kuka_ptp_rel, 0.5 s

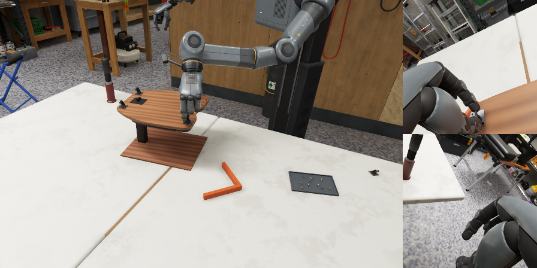R joints 30 124 -64 124 58 -22 65, 470 -505 1054, 0 -1 -100, 96 -27 0, 12, tips 17 26 123, 25 67 125, 6 44 75, -13 40 67. L joints 43 21 -18 60 -6 -91 79, 704 342 972, 0 1 -100, -42 -91 -1, 1, tips 17 -34 123, 24 -56 125, 6 -45 65, -13 -42 58. Torso joints 744. Base. Camera 1032 1060 1406, -40 -74 -54, -89 46 2

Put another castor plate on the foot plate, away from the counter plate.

R: GRIP(12.8)
L: PTP_REL {A1 -0.09, A2 -0.05, A3 -0.08, A4 -0.62, A5 -0.01, A6 0.68, A7 0.19}
L: GRIP(0.0)
